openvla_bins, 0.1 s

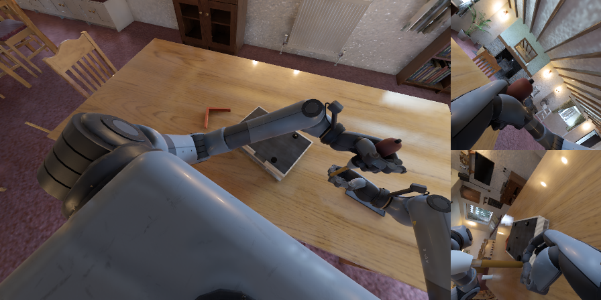R 355 88 525, -99 -11 2, 7 -54 84, 0, tips 17 39 107, 24 50 109, 6 44 67, -13 42 60. L 361 62 337, 9 87 -48, -100 8 -3, 0, tips 38 -57 105, 24 -36 71, 6 -35 70, -12 -31 65. Base. Head 35 62. Camera 650, 0 -47 -88

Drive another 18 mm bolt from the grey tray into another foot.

128 128 128 128 129 128 0 128 128 128 128 128 128 128 128 129 128 128 129 128 128 128 128 128 128 0 128 128 128 128 128 128 128 128 128 128 128 128 128 128 128 128 128
